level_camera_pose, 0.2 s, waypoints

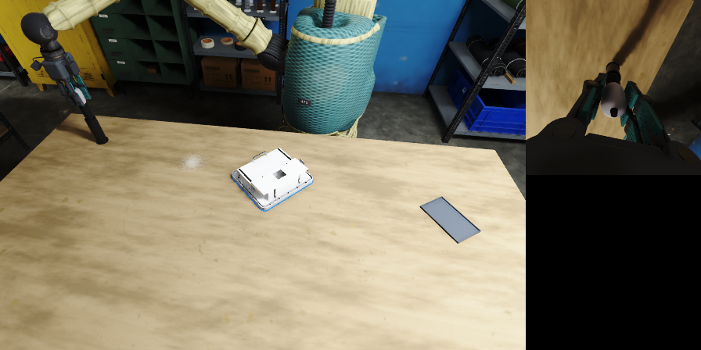R -658 549 892, 1 100 1, 14 -1 99, 33. Base. Camera 750, 0 73 68, 100 1 0
R335637473501600501514499599033 B500500500

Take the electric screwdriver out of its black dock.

R336631473501600501514499599023
